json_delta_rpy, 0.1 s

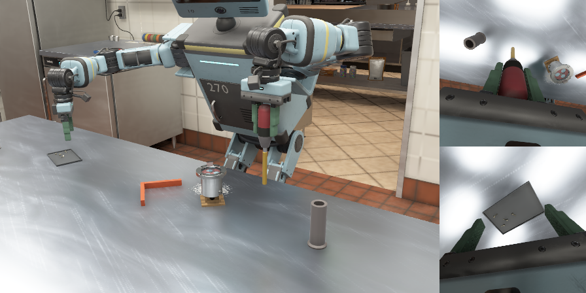R 498 -469 102, 0 1 -100, 64 77 1, 109. L 542 433 283, 1 0 -100, 2 -100 0, 36. Base. Camera 1440 1010 630, -73 -59 -34, -62 79 -3

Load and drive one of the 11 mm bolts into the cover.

{"right": {"position": {"x": 0.9, "y": -0.9, "z": -1.6}}, "left": {"grip": 0.23}}
